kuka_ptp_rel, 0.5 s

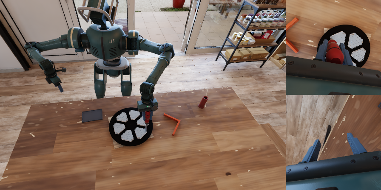R joints 50 77 -49 128 -95 96 -91, 339 -320 154, 0 1 -100, 66 75 0, 70. L joints 113 44 -122 77 -82 67 -136, 598 328 203, 26 6 -96, 24 -97 0, 30. Torso joints 360. Base. Camera 1100 282 983, -66 1 -75, -2 100 4

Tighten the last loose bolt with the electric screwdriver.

R: PTP_REL {A1 0.04, A2 -0.11, A3 -0.01, A4 -0.07, A5 -0.02, A6 0.09, A7 0.01}
L: PTP_REL {A1 -0.68, A2 -0.18, A3 -0.03, A4 -0.35, A5 -0.16, A6 -0.55, A7 -0.04}
L: GRIP(0.0)
